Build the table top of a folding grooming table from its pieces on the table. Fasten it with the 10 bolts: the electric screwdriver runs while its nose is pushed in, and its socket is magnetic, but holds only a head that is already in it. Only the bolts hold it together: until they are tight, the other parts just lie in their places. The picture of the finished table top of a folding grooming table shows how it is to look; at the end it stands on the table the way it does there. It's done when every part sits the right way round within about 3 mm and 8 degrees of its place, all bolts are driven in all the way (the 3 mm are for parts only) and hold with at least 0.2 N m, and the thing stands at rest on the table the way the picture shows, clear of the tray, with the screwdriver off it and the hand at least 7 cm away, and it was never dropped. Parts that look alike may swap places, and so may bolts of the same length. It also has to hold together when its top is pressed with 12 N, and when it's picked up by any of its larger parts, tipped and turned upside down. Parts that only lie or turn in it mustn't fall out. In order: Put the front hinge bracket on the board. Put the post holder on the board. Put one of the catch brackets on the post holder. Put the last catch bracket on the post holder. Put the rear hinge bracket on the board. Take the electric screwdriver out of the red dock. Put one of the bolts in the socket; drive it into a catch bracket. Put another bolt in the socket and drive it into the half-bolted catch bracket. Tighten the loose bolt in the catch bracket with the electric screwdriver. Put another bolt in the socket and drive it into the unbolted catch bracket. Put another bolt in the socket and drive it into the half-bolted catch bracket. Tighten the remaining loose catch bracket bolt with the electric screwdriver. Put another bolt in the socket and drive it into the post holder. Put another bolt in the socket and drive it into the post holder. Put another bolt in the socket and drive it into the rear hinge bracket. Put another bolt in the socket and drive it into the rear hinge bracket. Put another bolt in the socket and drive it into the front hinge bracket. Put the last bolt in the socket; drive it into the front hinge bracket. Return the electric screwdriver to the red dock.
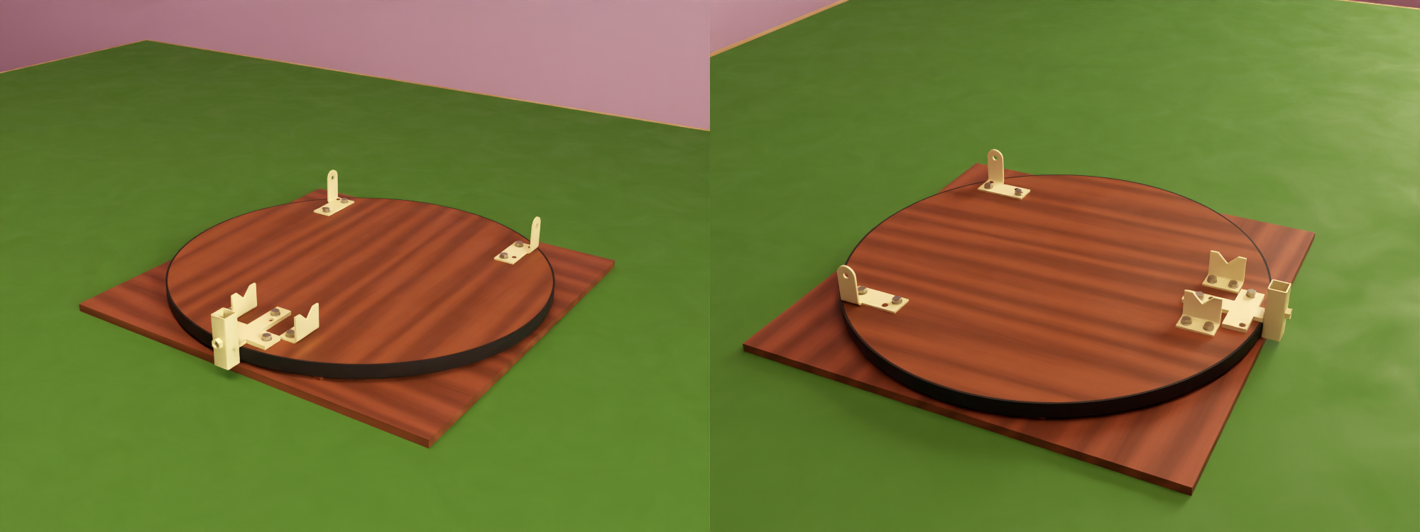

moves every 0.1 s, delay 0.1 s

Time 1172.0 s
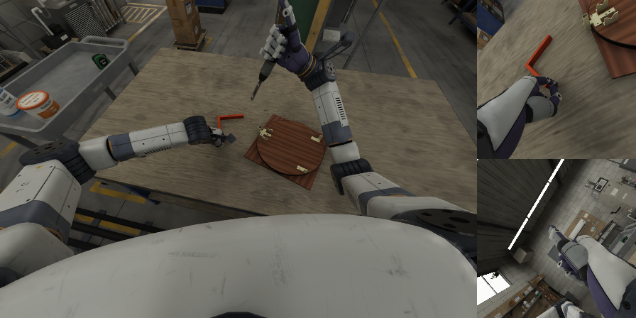C560 R520545356431462438448467579000t568594580i522537567m506532559r489529557l473536568e586609296 L479645345497599486478486404000t533422594i529390621m505460564r491462559l478462555e399583294

hold
L500499500e501503498
L500498500
L500498499
L499499498
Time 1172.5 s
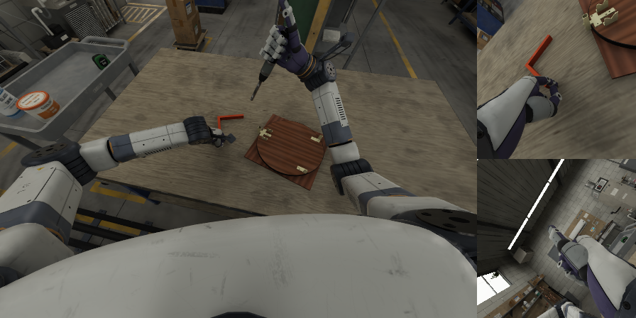C560 R520546356431462438448467579000t568594580i522537567m506532559r489529557l473536568e586609296 L479645345497599486478485404000t533422594i529391622m505460564r491462559l478462555e399584293

L498499498
hold
hold
hold
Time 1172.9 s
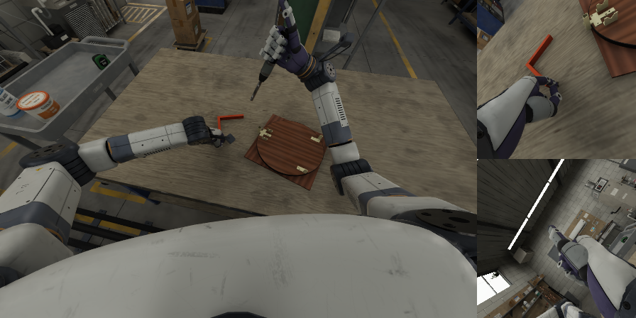C560 R520546356431462438448467579000t568594580i522537567m506532559r489529557l473536568e586609296 L479645345497599486478485404000t533422594i529391622m505460564r491462559l478462555e398584293

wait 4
L501501500
L501503500
L500504499
L499504499
L499504500
